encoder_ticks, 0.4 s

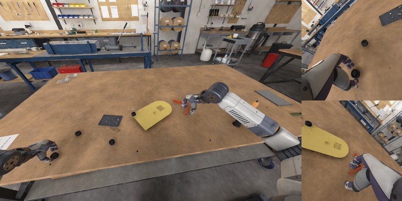R joints 39 61 -31 115 56 -76 28, 542 -307 143, 0 0 -100, 98 18 0, 48, tips 15 16 125, 24 78 125, 6 78 126, -10 40 66, -21 39 59. L joints -23 53 21 118 41 -67 28, 430 470 32, 0 -1 -100, -97 -26 1, 42, tips 15 -20 124, 24 -78 125, 6 -77 125, -10 -41 64, -21 -39 58. Torso joints 627. Base. Head -8 40. Camera 134 -12 588, 76 -11 -64, -14 -99 0
2487,2739,1691,3352,2688,1184,2365,48,15,16,125,24,78,125,6,78,126,-10,40,66,-21,39,59,1791,2653,2292,3394,2513,1280,2365,42,15,-20,124,24,-78,125,6,-77,125,-10,-41,64,-21,-39,58,627,0,0,2048,1954,2503

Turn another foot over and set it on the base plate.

2487,2739,1691,3352,2688,1184,2365,48,15,15,125,23,78,125,6,78,126,-10,40,65,-21,38,59,1794,2641,2271,3376,2494,1304,2359,48,15,-15,124,24,-79,125,7,-79,125,-10,-41,66,-20,-39,59,627,0,0,2048,1954,2504
